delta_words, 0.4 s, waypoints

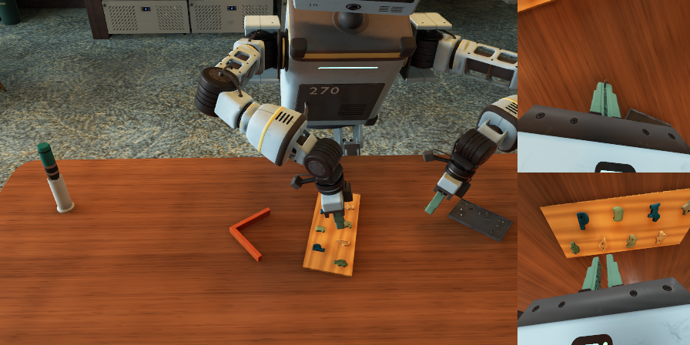R 204 803 800, 28 96 -1, 11 -3 99, 12. L 467 834 881, -32 95 -5, 56 23 80, 2. Base. Camera 893, 0 63 78, 100 0 0

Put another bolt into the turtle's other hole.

R left 1 up 17 away 40 tipnear 1 ccw 4 tipright 9 L left 84 up 11 near 2 tipaway 9 ccw 18 tipleft 13 open 1
